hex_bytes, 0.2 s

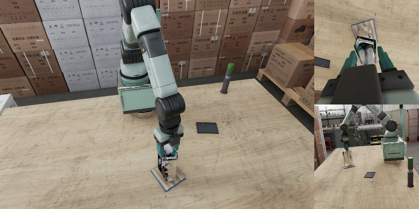R 33 612 448, 0 100 0, -87 0 -49, 57. Camera 800, -1 65 76, 100 1 0

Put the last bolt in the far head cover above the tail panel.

7FF802734800800800659
